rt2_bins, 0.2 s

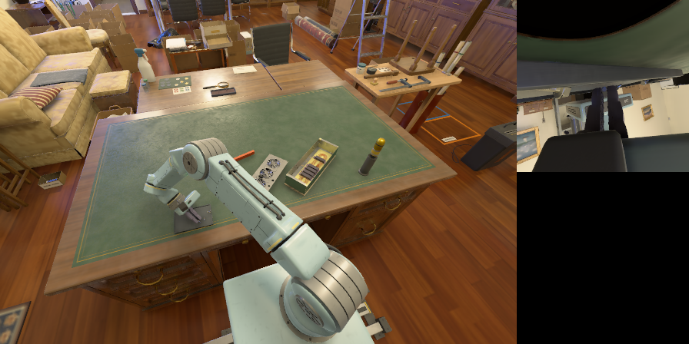R 457 277 777, -56 -50 -67, 66 -75 0, 6. Base. Camera 13 161 1523, 62 -20 -76, -30 -95 0

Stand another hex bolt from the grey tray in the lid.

0 128 128 128 128 128 128 255 128 128 128
